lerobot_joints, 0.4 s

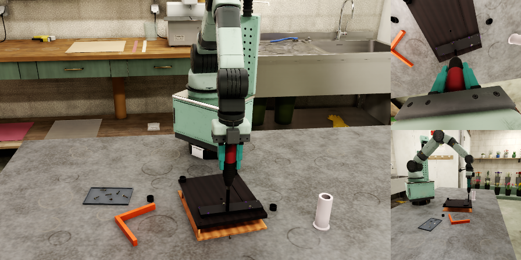R joints -48 41 -5 91 4 46 -3, 389 348 218, 2 2 -100, -69 73 0, 34. Camera 1141 840 712, -71 -58 -40, -63 78 0
{"j1.pos": -47.5, "j2.pos": 41.4, "j3.pos": -4.9, "j4.pos": 90.6, "j5.pos": 4.5, "j6.pos": 46.2, "j7.pos": -2.7, "grip.pos": 36}

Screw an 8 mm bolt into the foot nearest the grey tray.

{"j1.pos": -47.6, "j2.pos": 40.8, "j3.pos": -5.0, "j4.pos": 90.5, "j5.pos": 4.3, "j6.pos": 46.9, "j7.pos": -2.5, "grip.pos": 0}
